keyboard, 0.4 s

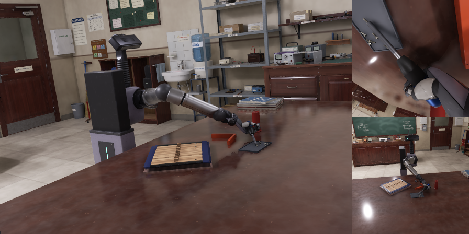R 360 465 1812, 98 -12 -14, 15 96 24, 0, tips 14 41 102, 18 48 103, 4 35 103, -10 46 101. Base. Camera 526, -2 20 98, 99 11 0

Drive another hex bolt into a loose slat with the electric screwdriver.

> s7 middle 0 1 1
